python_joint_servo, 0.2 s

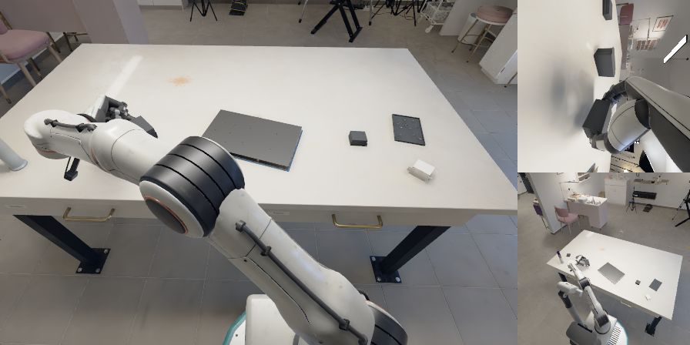R joints -58 45 65 -82 63 13, 638 546 58, 54 -54 -65, 71 71 1, 79, tips 22 21 177, 34 121 178, 9 121 177, -14 61 79, -31 60 72. Torso joints 290. Base. Head 0 50. Camera 18 159 592, 64 0 -77, 0 -100 0
arm.servo_j([-1.020, 0.779, 1.130, -1.439, 1.100, 0.227])
arm.gripper.move(0.079)
arm.move_thumb(0.022, 0.021, 0.177)
arm.move_index(0.034, 0.121, 0.178)
arm.move_middle(0.009, 0.121, 0.177)
arm.move_ring(-0.014, 0.061, 0.079)
arm.move_little(-0.031, 0.060, 0.072)
torso.move(0.290)
base.move(0.000, 0.000, 0.000)
head.move(0.000, 0.874)

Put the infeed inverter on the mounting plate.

arm.servo_j([-0.992, 0.742, 1.141, -1.434, 1.167, 0.346])
arm.gripper.move(0.065)
arm.move_thumb(0.025, 0.061, 0.167)
arm.move_index(0.031, 0.096, 0.176)
arm.move_middle(0.009, 0.104, 0.174)
arm.move_ring(-0.014, 0.062, 0.079)
arm.move_little(-0.030, 0.059, 0.072)
